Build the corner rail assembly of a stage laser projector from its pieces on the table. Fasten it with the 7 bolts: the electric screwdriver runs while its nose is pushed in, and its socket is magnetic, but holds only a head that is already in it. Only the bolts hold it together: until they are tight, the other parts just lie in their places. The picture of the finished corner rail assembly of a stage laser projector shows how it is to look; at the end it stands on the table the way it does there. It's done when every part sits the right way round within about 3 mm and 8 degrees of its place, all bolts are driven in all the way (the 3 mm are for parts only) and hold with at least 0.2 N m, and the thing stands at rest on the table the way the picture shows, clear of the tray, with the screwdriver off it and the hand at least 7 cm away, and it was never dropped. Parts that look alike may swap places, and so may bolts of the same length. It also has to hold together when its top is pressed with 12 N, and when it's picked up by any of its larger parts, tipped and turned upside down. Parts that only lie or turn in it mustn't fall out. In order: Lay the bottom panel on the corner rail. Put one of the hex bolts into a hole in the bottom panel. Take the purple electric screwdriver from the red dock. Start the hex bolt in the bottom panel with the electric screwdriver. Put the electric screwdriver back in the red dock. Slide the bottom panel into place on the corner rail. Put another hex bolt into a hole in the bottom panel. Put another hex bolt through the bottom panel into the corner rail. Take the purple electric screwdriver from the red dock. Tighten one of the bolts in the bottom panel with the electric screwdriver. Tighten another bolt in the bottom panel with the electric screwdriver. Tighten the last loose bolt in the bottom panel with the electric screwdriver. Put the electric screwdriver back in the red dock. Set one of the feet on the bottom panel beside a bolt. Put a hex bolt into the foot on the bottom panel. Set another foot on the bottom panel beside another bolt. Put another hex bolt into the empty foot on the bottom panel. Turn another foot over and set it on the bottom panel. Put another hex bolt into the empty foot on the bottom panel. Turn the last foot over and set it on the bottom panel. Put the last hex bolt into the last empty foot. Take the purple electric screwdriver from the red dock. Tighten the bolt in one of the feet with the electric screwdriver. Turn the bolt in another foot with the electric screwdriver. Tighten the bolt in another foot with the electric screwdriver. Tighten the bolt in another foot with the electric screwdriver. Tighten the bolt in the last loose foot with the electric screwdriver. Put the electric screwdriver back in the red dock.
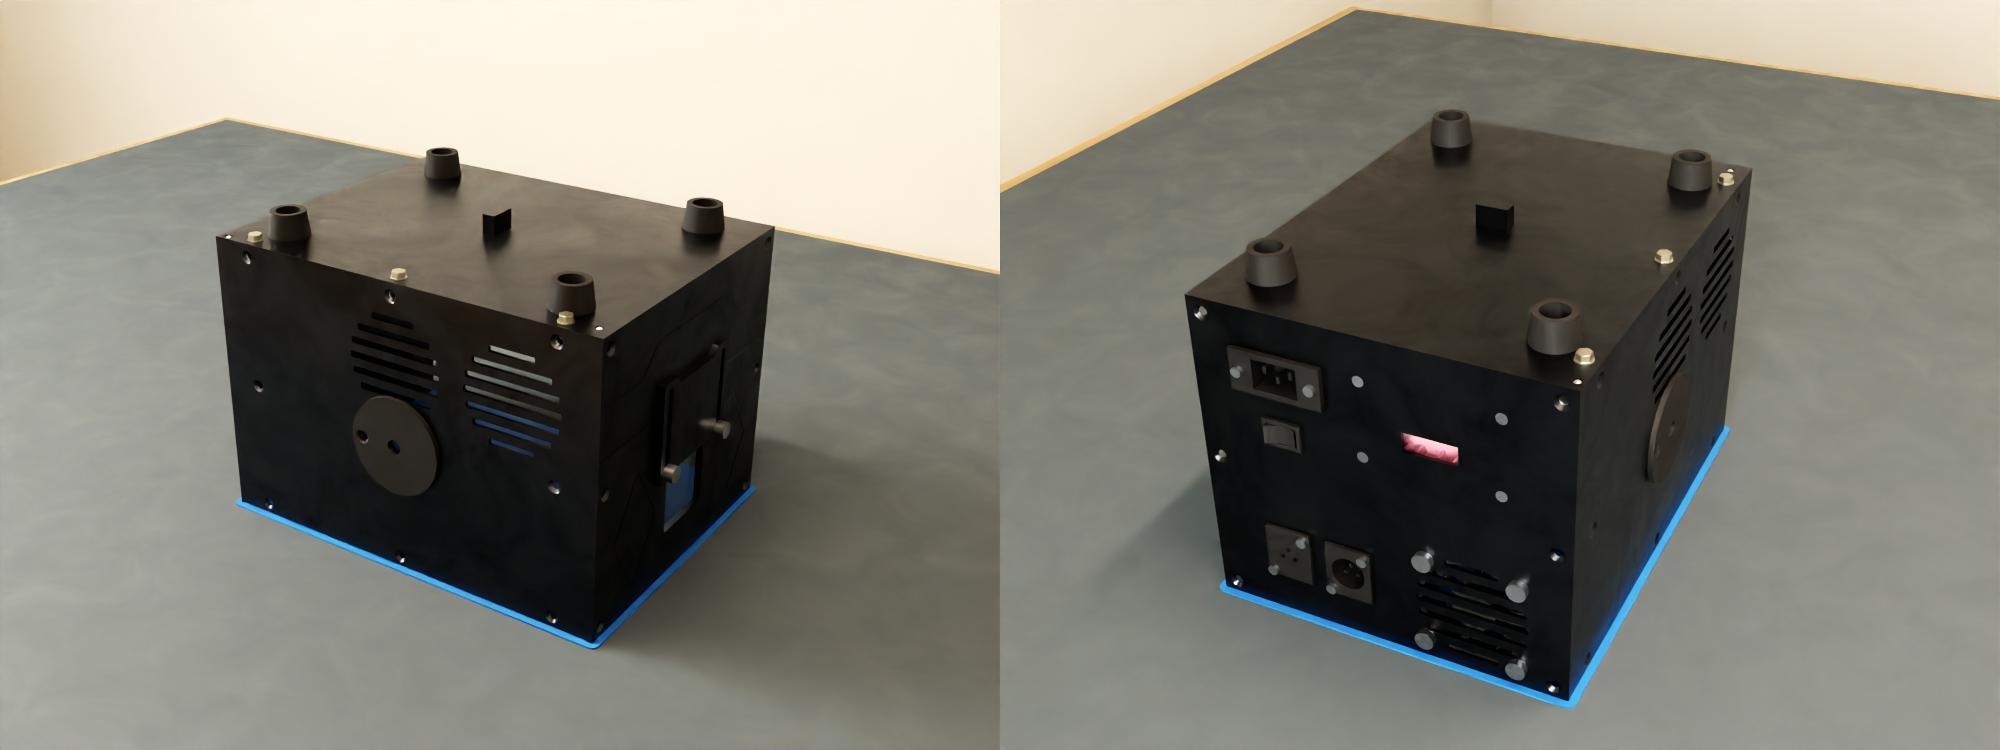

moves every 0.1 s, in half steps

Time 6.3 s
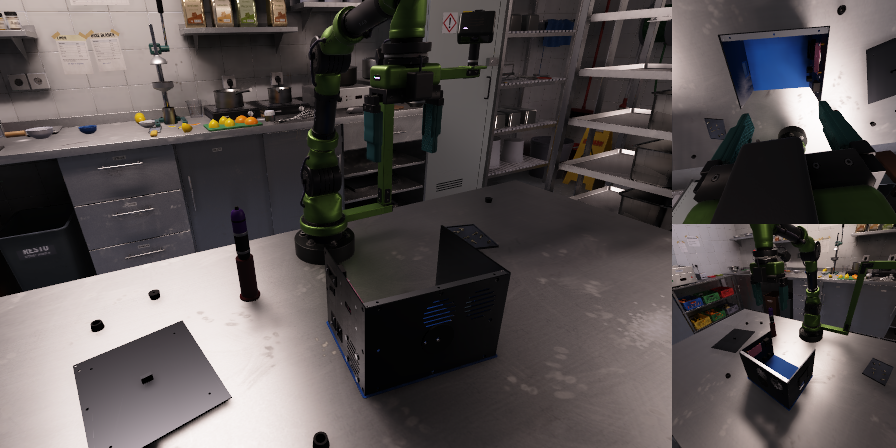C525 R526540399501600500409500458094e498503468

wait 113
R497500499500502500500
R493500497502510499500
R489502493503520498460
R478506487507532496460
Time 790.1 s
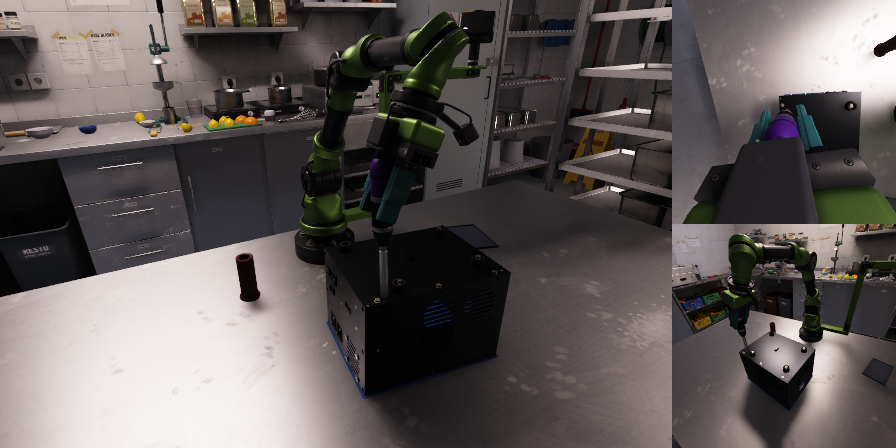C525 R512554370465592481458503591035e508511453

R501506502
R501502502
R501496502
R502488499
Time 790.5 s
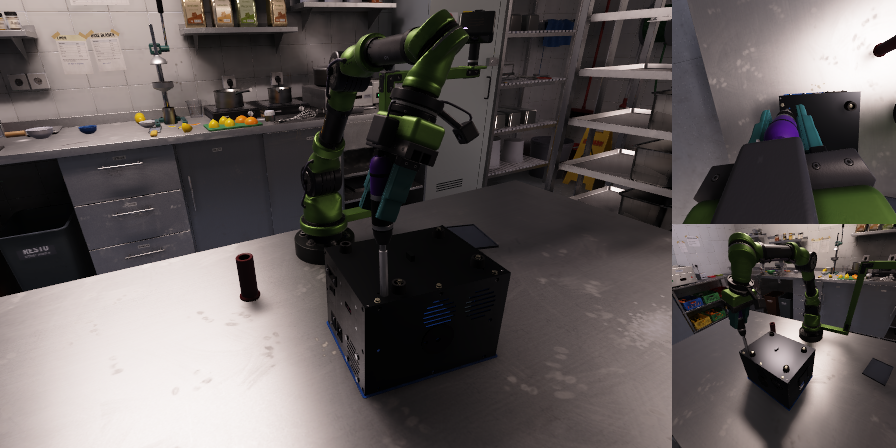C525 R512553370466592482458502591035e508511453

R502480499
R500470500
R500466500
R500466500
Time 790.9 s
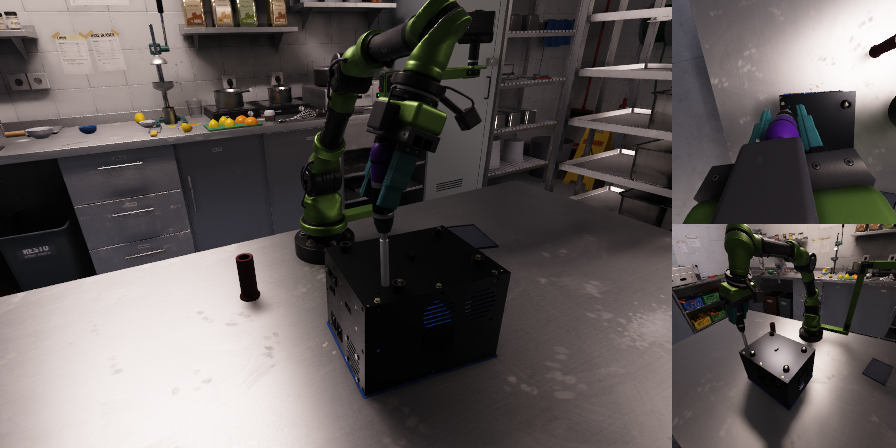C525 R513548370466592482458502591035e508512452

R500470500
R500478500
R500486500
hold
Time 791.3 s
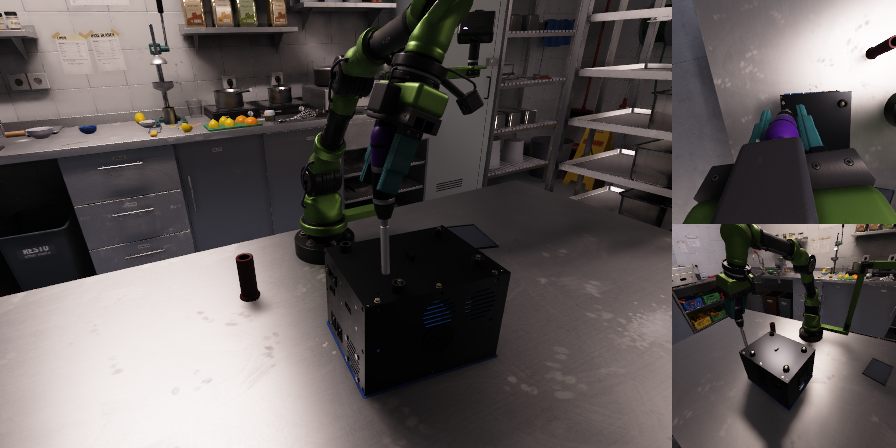C525 R513543370466592482458502591035e509513451

hold
hold
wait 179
R500498500500498500500
R500498500500494500500
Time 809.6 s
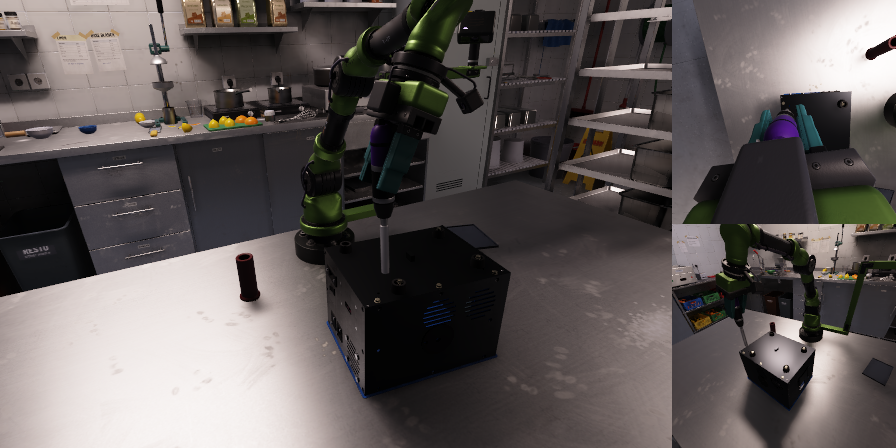C525 R513543370466592482457502590035e509513451

R500498500500488500500
R501498502500482500500
R501498502500474500500
R501498502501470502500
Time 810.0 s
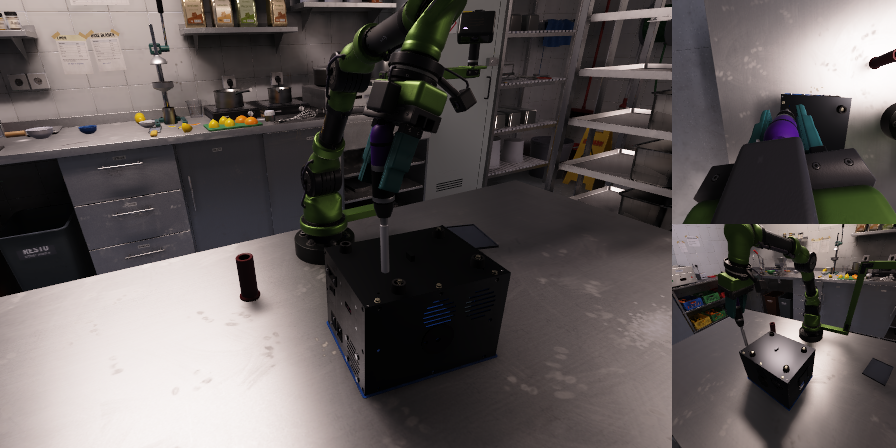C525 R513543370468592478446502584035e507511454

R501498502501466502500
R502498503500464500500
R501498502500464500500
R501500502500466500500
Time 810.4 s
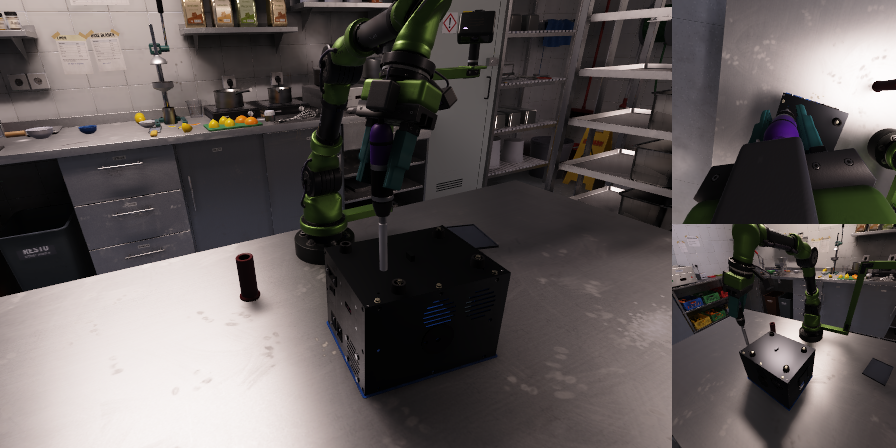C525 R513543371474592470426501567035e503508459

R502500503499466503500
R502500503499464503500
R502500503500464500500
R502500503500464500500
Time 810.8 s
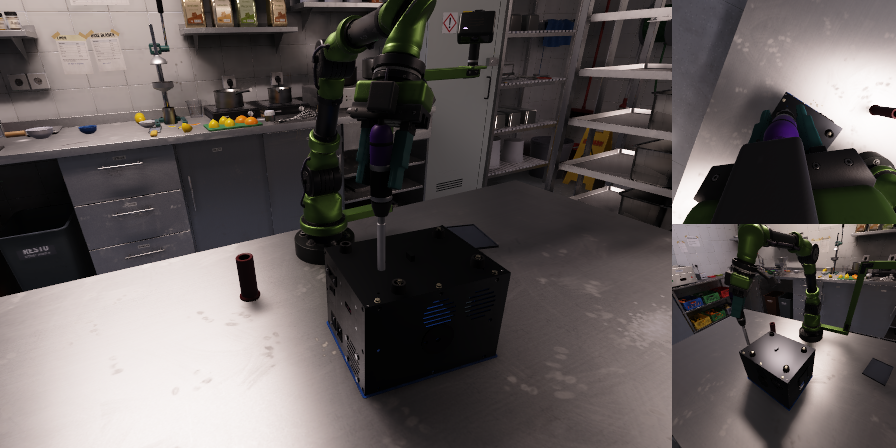C525 R513543371482592464411500546035e500505464

R502500503500464500500
R502502503500464500500
R502500503498464501500
R505500504499464503500
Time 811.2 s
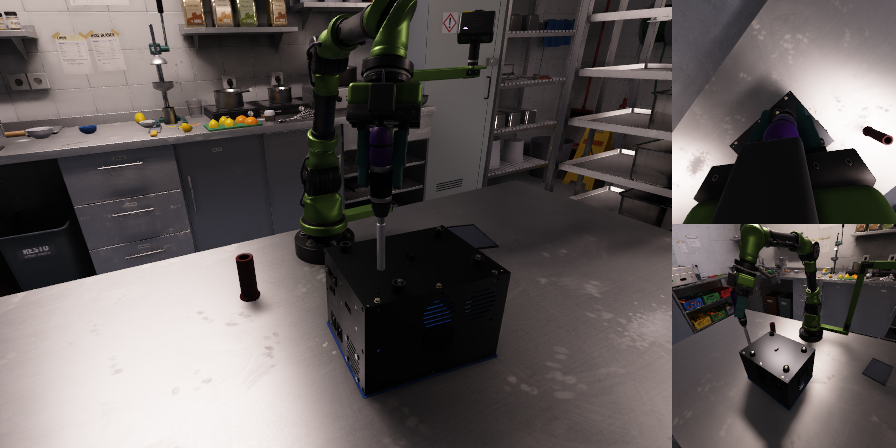C525 R514544372492591460402500520035e497503468

R505500504501466502500
R504502502500466500500
R504500502498464501500
R502500503498466501500
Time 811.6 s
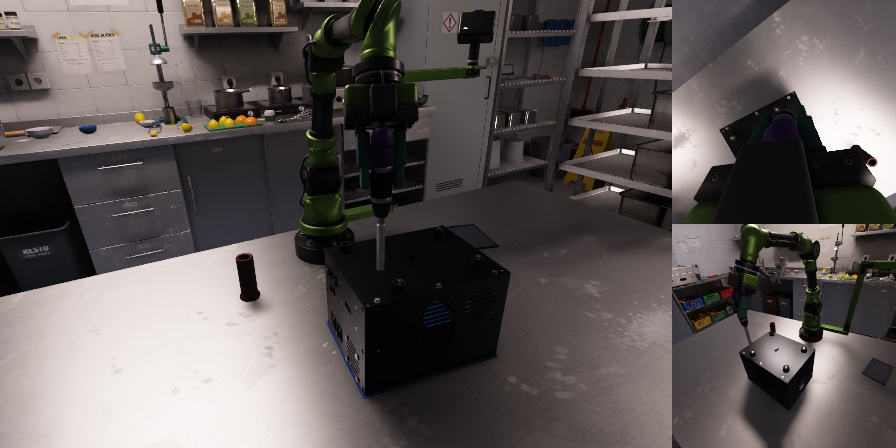C525 R515544372500591459400499498035e495502470

R505502504500470500500
R502502503500476500500
R504500502500482500500
R501498502500490500500
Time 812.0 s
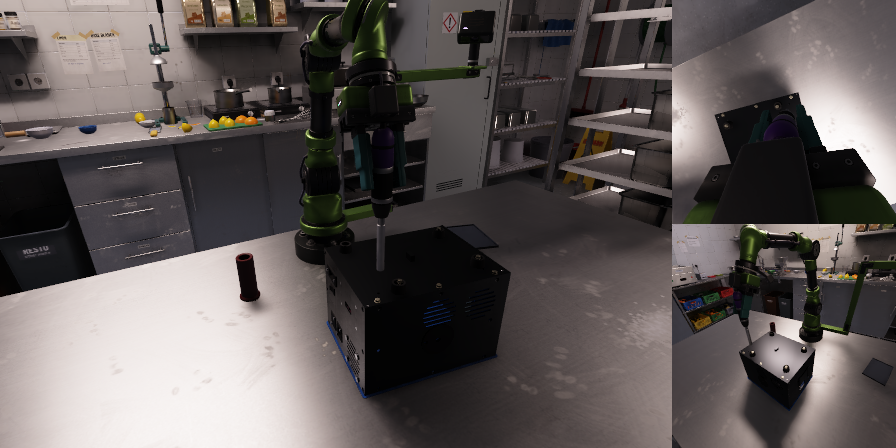C525 R515545373509591460403499476035e494502471

hold
hold
R500498500500500500500
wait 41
R503500501
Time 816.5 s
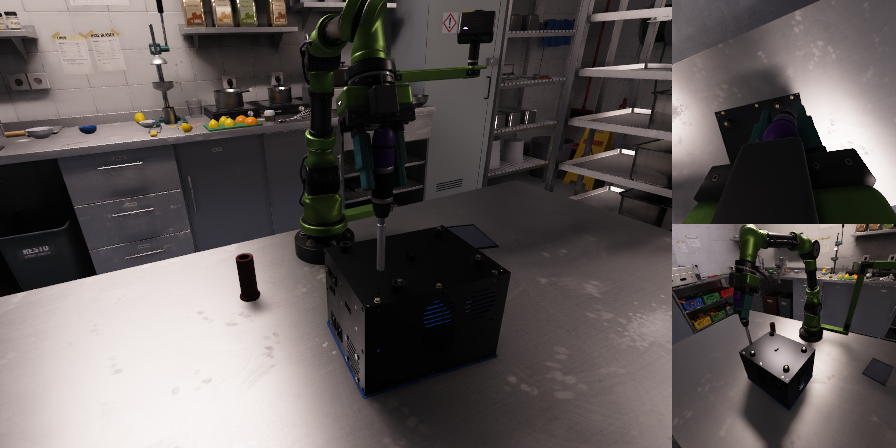C525 R515545373509591460403499474035e494502471

R507500500
R516502500
R528504500
R535506500
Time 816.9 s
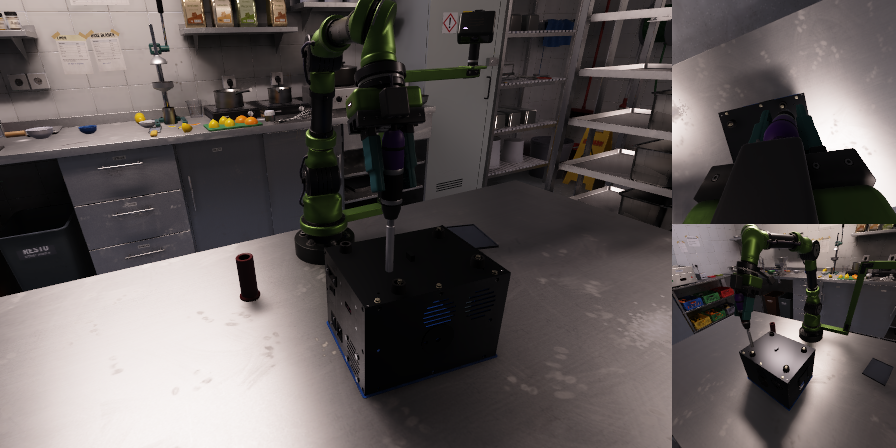C525 R520546373509591460403499474035e495502471

R536506502
R529506501
R516508500
R506510499
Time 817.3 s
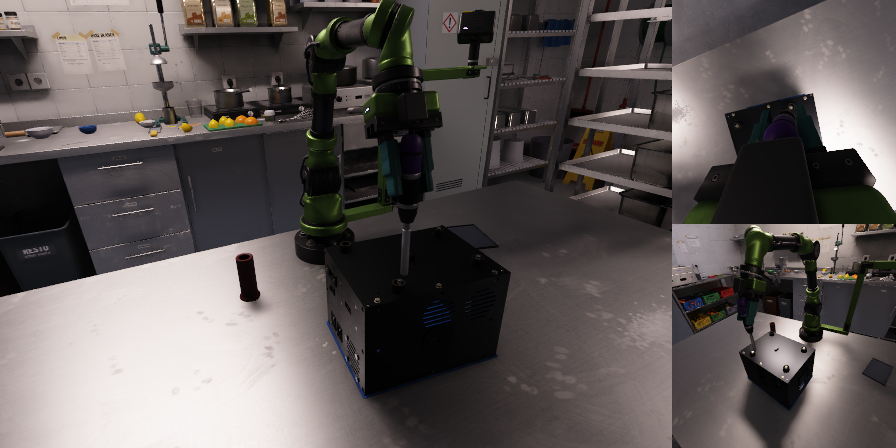C525 R525547373509591460403499474035e496503470

R502510499
R500506500
hold
R497498499
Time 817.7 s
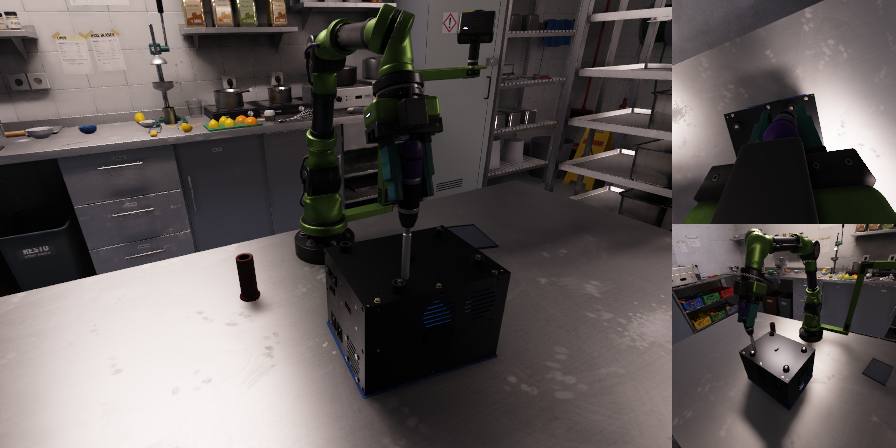C525 R525549373509591460403499474035e496503470

hold
hold
R499500498
hold
R497498499
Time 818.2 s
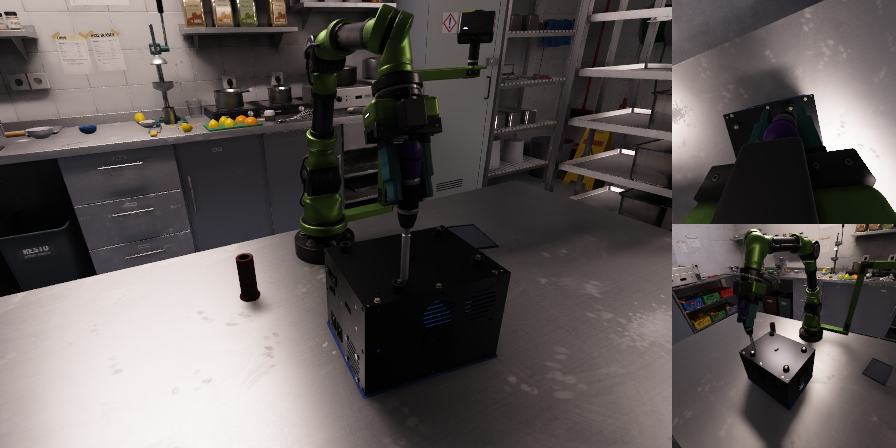C525 R525549373509591460403499474035e496503469

hold
R497498499
hold
R499498498
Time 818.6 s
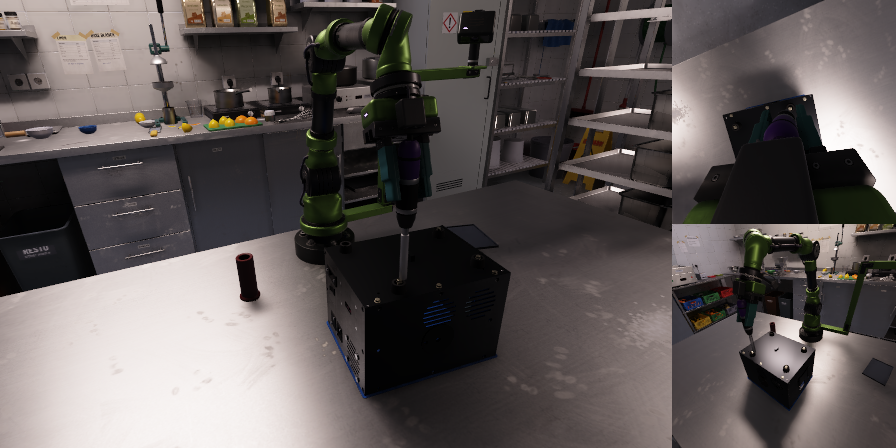C525 R524549373509591460403499474035e496503469

hold
hold
R499498498
hold
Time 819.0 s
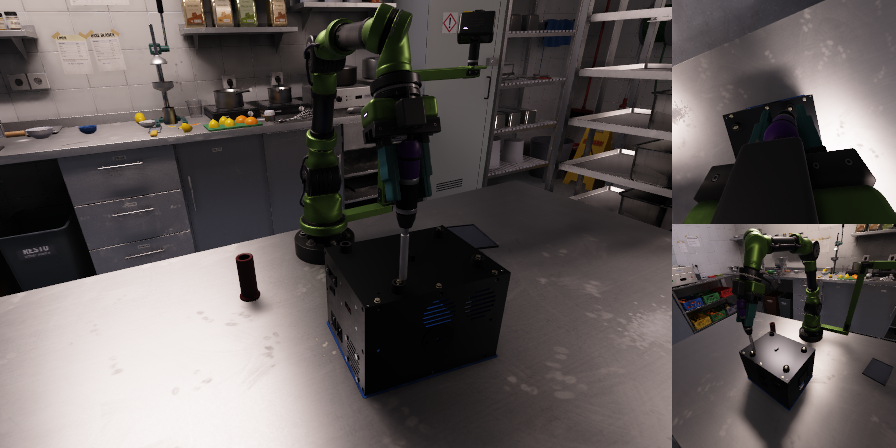C525 R524549372509591460403499474035e496503469

hold
hold
hold
hold
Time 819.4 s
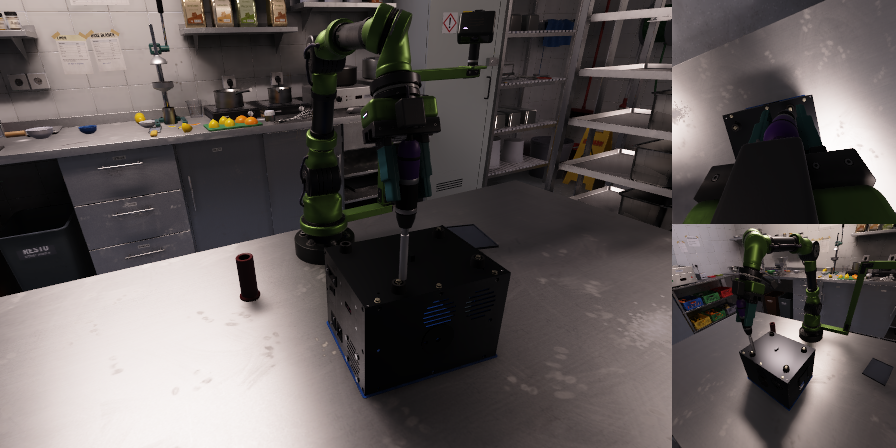C525 R524549372509591460403499474035e496503469

hold
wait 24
R501498502
hold
R501494502
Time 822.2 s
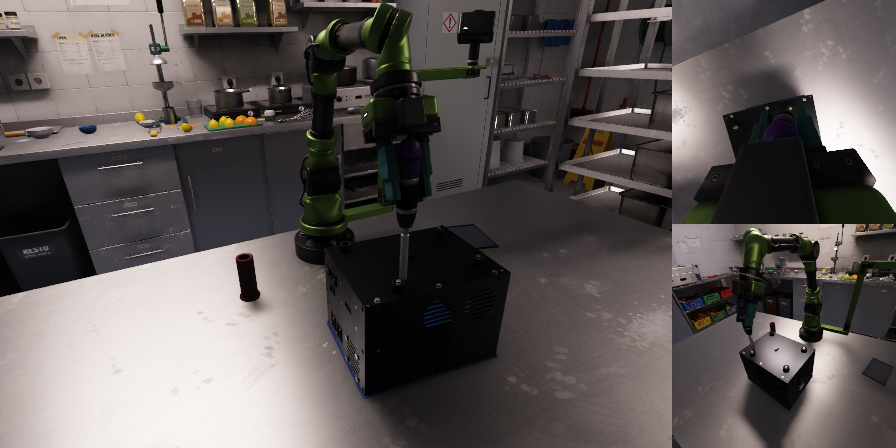C525 R524549372509591460403499474035e496503469

R501490502
R499486503
R495484503
R487484501
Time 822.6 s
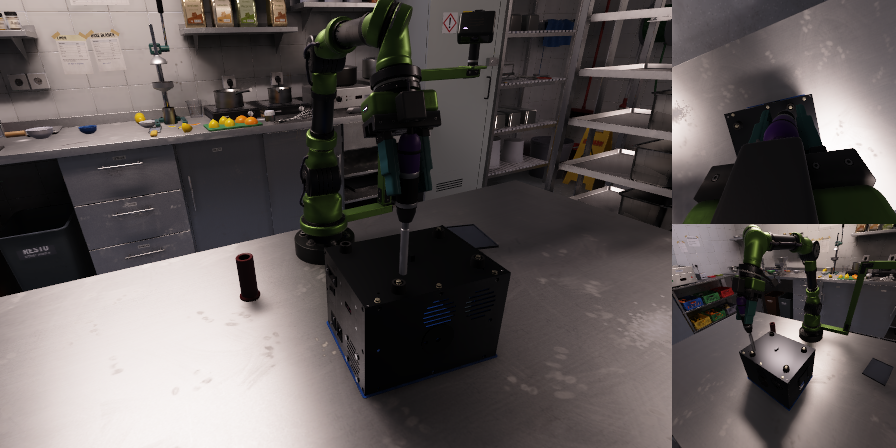C525 R524546373509591460403499474035e496503469

R478486502
R471490502
R466496502
R473500502
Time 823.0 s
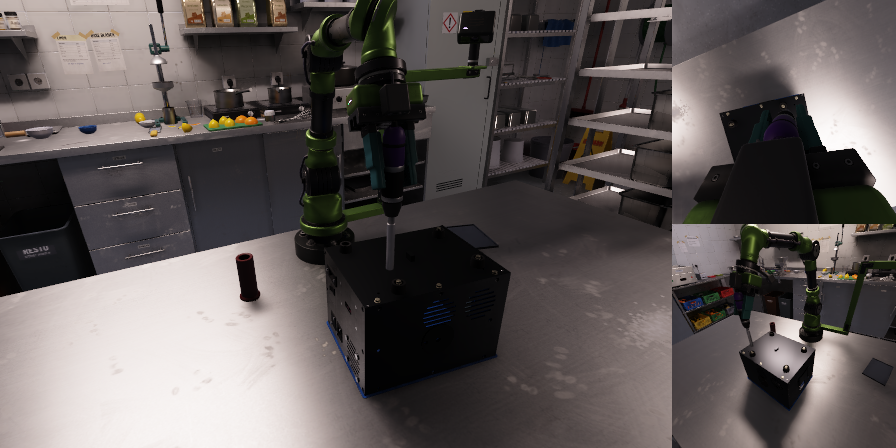C525 R519544373509591460403499474035e494502471

R482502501
R488500500
R493500500
hold
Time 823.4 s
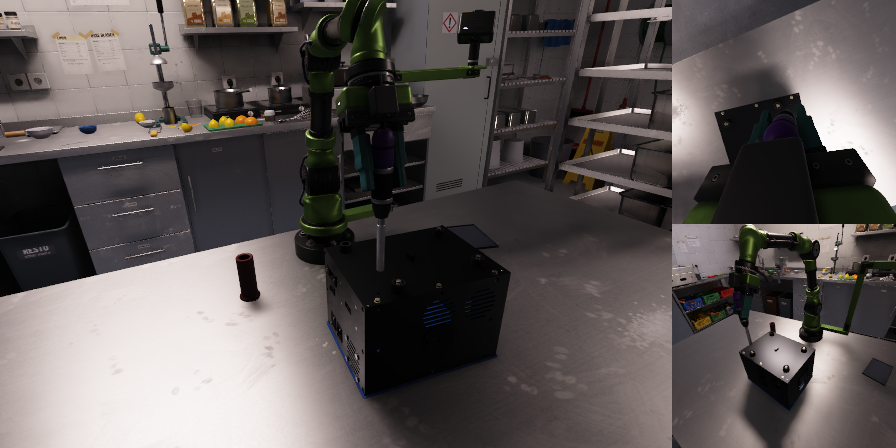C525 R515545373509591460403499474035e494502471

hold
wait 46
R502498499
R506498499
R514502496
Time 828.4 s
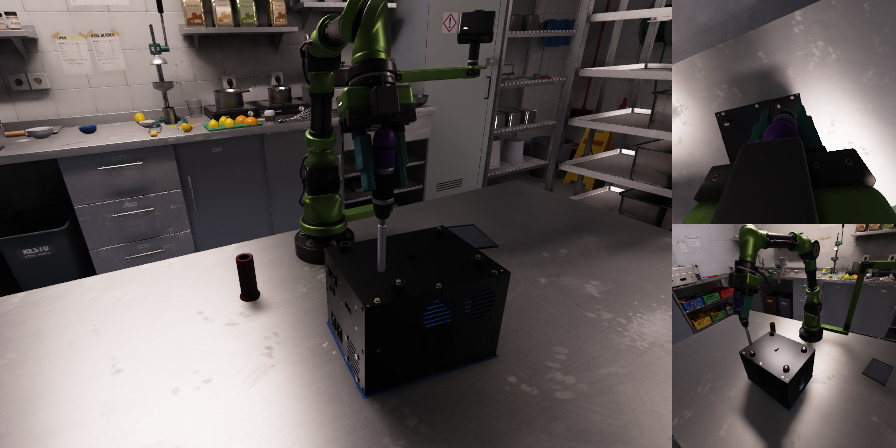C525 R516545373509591460403499474035e494502471

R524504493
R529506490
R527508491
R519508493
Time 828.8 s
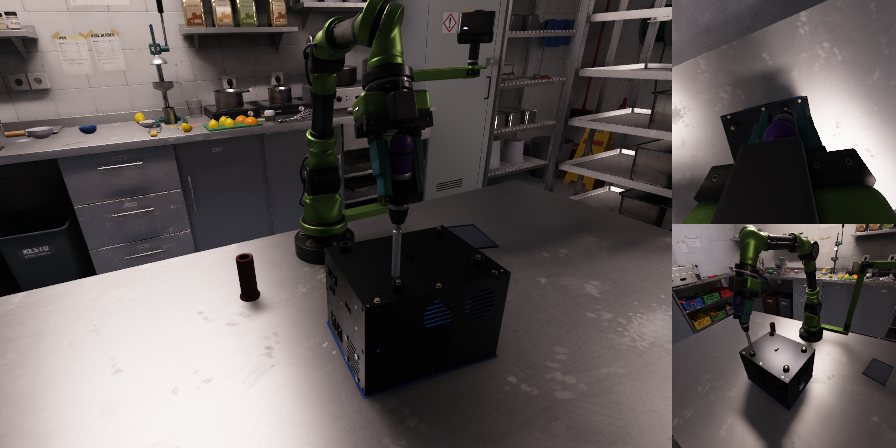C525 R521546371509591460403499474035e496503468

R510508497
R502508499
R500508500
R498504501
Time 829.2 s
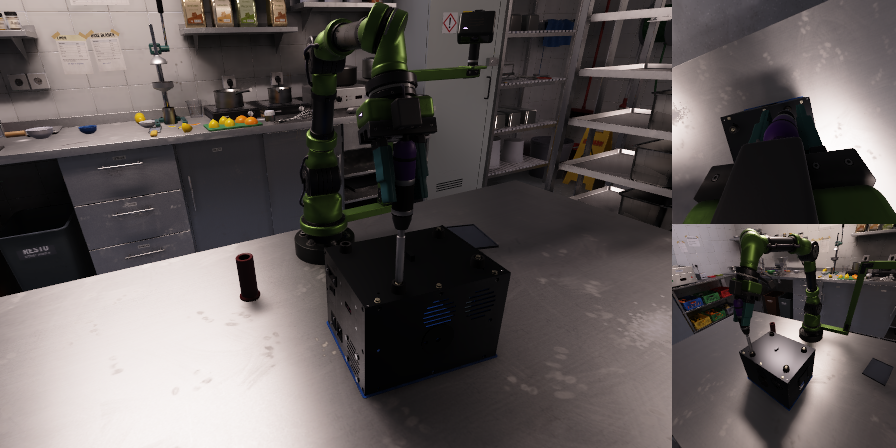C525 R522548371509591460403499474035e496503468

R498502501
hold
hold
hold
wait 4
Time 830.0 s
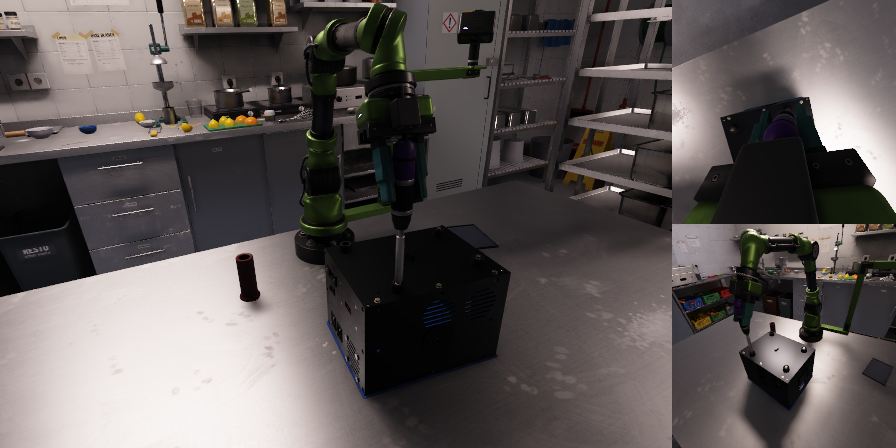C525 R522548371510591460403499474035e496503468

hold
hold
hold
hold
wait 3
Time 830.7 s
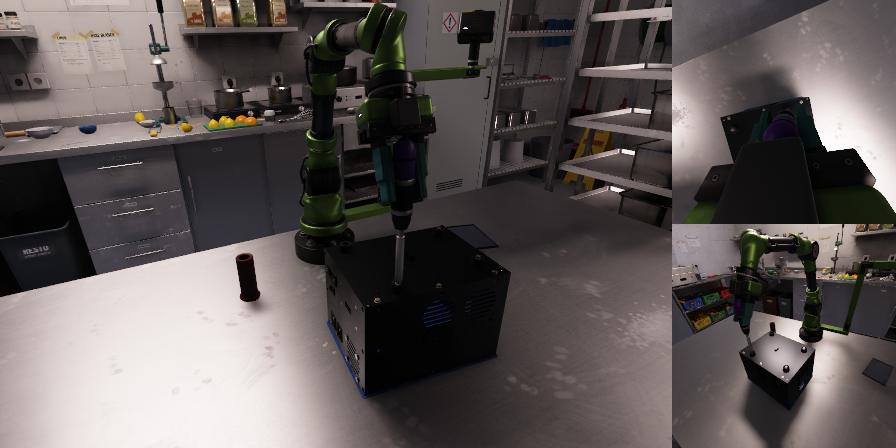C525 R522548371510591460403499474035e496503468

hold
hold
hold
hold
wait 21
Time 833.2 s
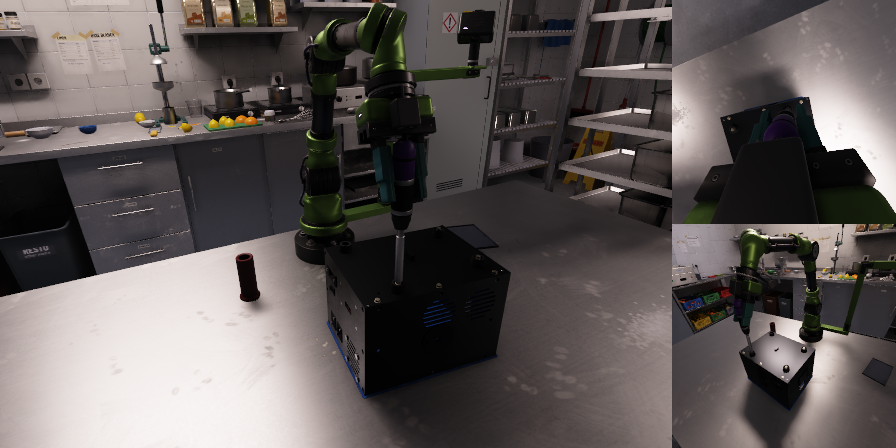C525 R522548371510591460403499474035e496503468

hold
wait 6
R500504500
R500506500
R501508502
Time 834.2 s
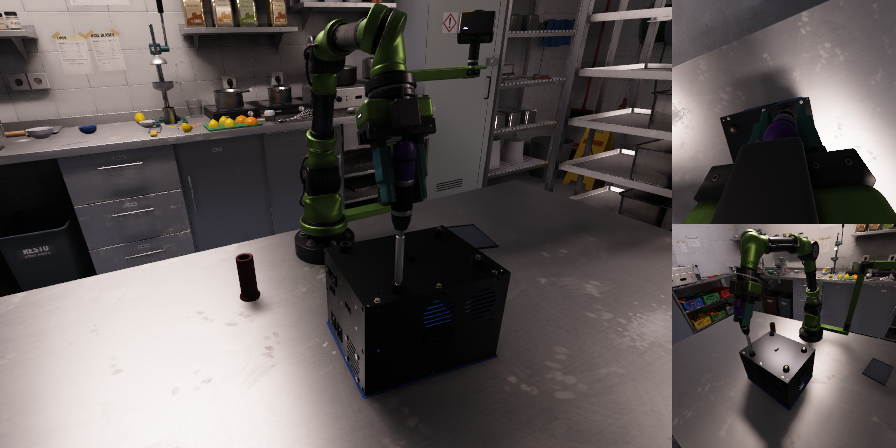C525 R522549371509591459403499474035e496503468

R501510502
hold
hold
hold
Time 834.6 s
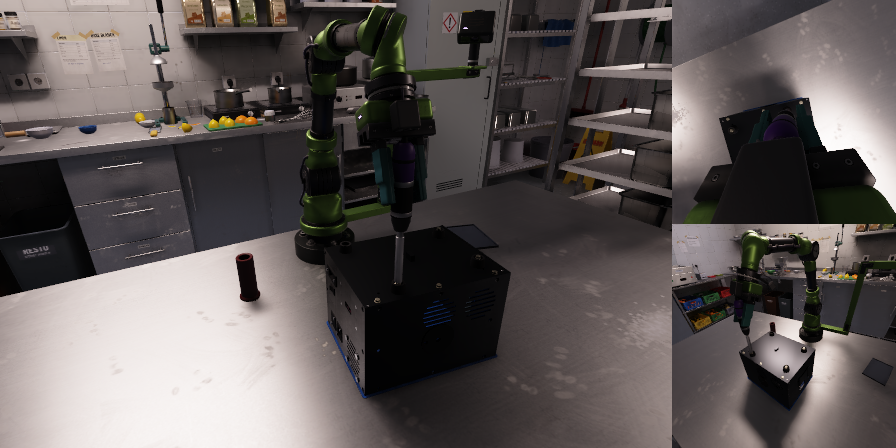C525 R522549371509591459403498474035e496503469

hold
hold
hold
R503502501
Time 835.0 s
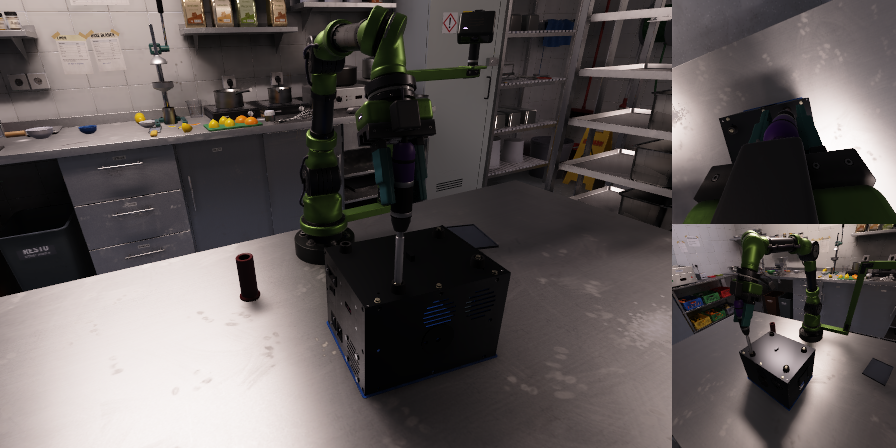C525 R522549371509591459403498474035e496503469

R503498501
hold
hold
hold
hold
